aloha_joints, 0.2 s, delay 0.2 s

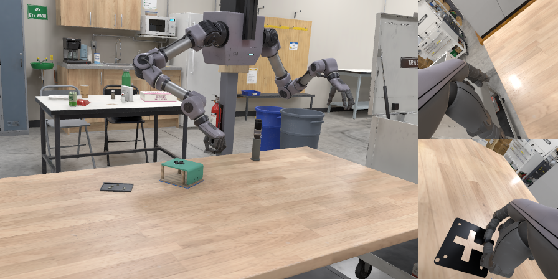R joints -38 59 117 53 -32 -8, 326 -415 98, 0 1 -100, 88 48 1, 0, tips 15 36 109, 21 53 110, 5 45 63, -12 43 56, -28 40 51. L joints 1 34 131 33 -88 13, 447 341 271, 0 0 -100, -98 17 0, 96, tips 15 12 123, 26 -105 124, 5 -106 125, -16 -106 122, -40 -102 103. Torso joints 527. Base. Camera 1524 -1637 560, -69 68 -23, 69 72 6
[0.013, 0.598, 2.287, 0.571, -1.531, 0.236, 1.00, 0.015, 0.012, 0.123, 0.026, -0.105, 0.124, 0.005, -0.106, 0.125, -0.016, -0.106, 0.122, -0.040, -0.102, 0.103, -0.659, 1.028, 2.035, 0.922, -0.552, -0.139, 0.00, 0.015, 0.036, 0.109, 0.021, 0.053, 0.110, 0.005, 0.045, 0.063, -0.012, 0.043, 0.056, -0.028, 0.040, 0.051, 0.527, 0.000, 0.000, 0.000]

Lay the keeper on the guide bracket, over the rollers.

[0.012, 0.598, 2.288, 0.570, -1.531, 0.236, 1.00, 0.015, 0.012, 0.123, 0.026, -0.105, 0.124, 0.005, -0.106, 0.125, -0.016, -0.106, 0.122, -0.040, -0.102, 0.103, -0.537, 1.240, 1.799, 1.783, -0.716, -1.079, 0.01, 0.017, 0.050, 0.101, 0.020, 0.041, 0.101, 0.005, 0.044, 0.063, -0.012, 0.043, 0.056, -0.027, 0.040, 0.051, 0.527, 0.000, 0.000, 0.000]
